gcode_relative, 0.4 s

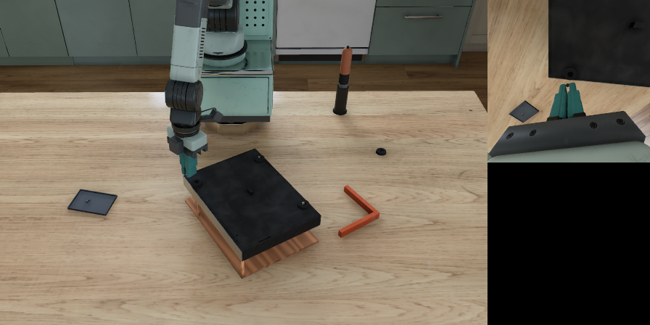R 436 -96 151, 3 -2 -100, 67 74 0, 6. Camera 1460 63 1033, -77 -1 -64, -1 100 -1

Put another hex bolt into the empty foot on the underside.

G91 G1 X0.2 Y7.9 Z-5.1 A0.8 B1.1 C1.1 S0.0
